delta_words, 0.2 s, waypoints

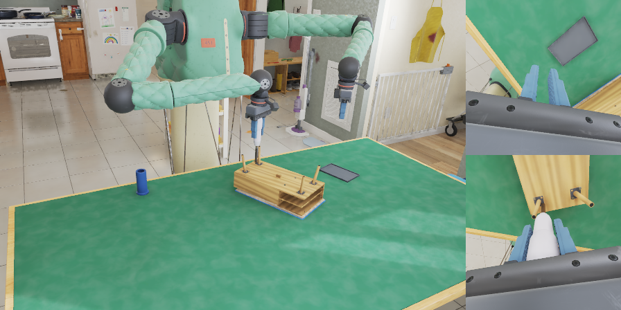R 110 556 1426, 0 100 1, -62 0 -79, 35. L 488 534 1611, 0 100 0, -21 0 -98, 17. Base. Camera 766, 1 42 91, 100 -2 0

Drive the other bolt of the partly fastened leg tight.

R down 5 tipaway 0 close 34 L right 0 B500500500
